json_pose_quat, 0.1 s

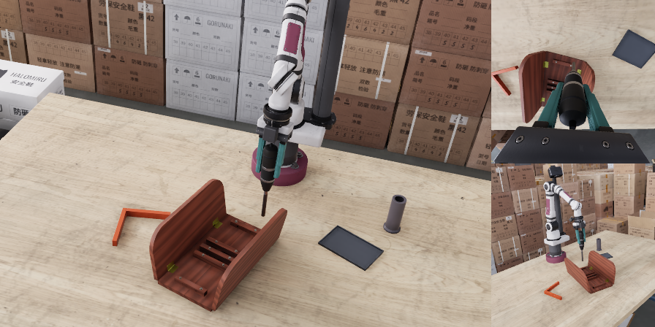R 305 17 219, 13 -3 -99, 14 99 -1, 37. Camera 1606 226 1195, -79 -16 -59, -25 97 7
{"arm": {"position": [0.305, 0.017, 0.219], "rotation": [0.065, 0.069, 0.995, -0.008], "gripper": 0.037}}

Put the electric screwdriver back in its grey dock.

{"arm": {"position": [0.282, 0.058, 0.238], "rotation": [0.061, 0.065, 0.996, -0.007], "gripper": 0.028}}
